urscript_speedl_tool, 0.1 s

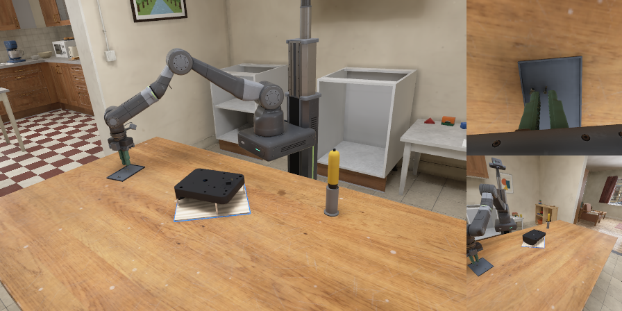R -539 588 1359, 3 100 1, 90 -2 -44, 11. Base. Camera 630, -3 40 92, 100 8 0

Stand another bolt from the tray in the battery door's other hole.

speedl(in_tool([-0.025, 0.000, 0.026, 0.01, 0.11, 0.67]), a=5)
rq_move(229)
set_base([0.000, 0.000, 0.00])
